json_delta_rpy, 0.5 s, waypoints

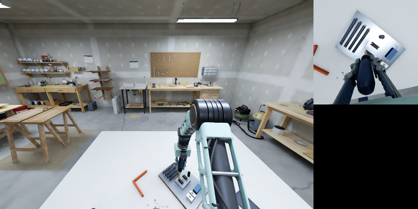R 526 -29 179, 0 0 -100, 0 -100 0, 29. Base. Camera 12 135 851, 93 0 -37, 0 -100 0

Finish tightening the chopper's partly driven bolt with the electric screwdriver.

{"arm": {"position": {"x": 0.0, "y": 0.0, "z": -4.1}, "rotation": {"roll": 0.0, "pitch": -0.3, "yaw": 0.2}, "grip": 0.11}, "base": {"forward": 0.0, "left": -0.1, "turn_left": 0.0}}
